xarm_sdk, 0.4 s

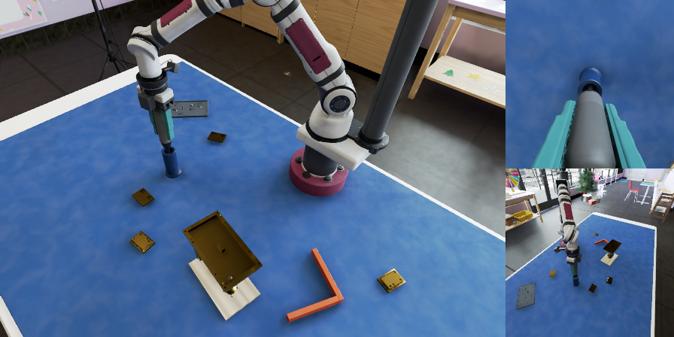R 298 -320 160, 1 -1 -100, -22 98 -1, 33. Camera 628 296 724, -51 -46 -73, -68 73 2
arm.set_servo_cartesian([297.6, -320.2, 159.9, -179.4, 0.3, -167.3])
arm.set_gripper_position(346)

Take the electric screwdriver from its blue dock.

arm.set_servo_cartesian([304.9, -303.6, 231.5, -179.3, 0.3, -167.5])
arm.set_gripper_position(0)
